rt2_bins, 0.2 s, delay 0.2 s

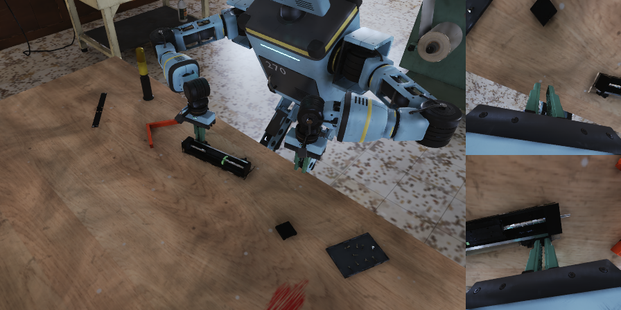R 462 -111 41, 0 0 -100, 25 -97 0, 7. L 401 289 121, 0 1 -100, 22 -97 -1, 14. Base. Camera 1092 660 879, -53 -50 -68, -70 72 1

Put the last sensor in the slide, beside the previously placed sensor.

0 128 128 128 128 128 128 255 128 128 128 128 128 128 223 128 128 128
